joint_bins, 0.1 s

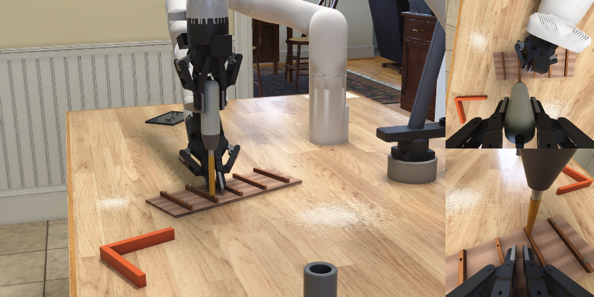R joints -21 68 -52 120 -10 0 96, 421 -11 32, 0 74 -68, 100 0 0, 10. L joints 25 29 -19 89 10 63 23, 436 39 208, 1 0 -100, -94 -34 0, 36. Camera 678 1230 450, -21 -94 -27, -97 22 -3

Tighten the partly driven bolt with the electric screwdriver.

128 128 128 128 128 128 128 30 128 128 128 129 128 126 128 77
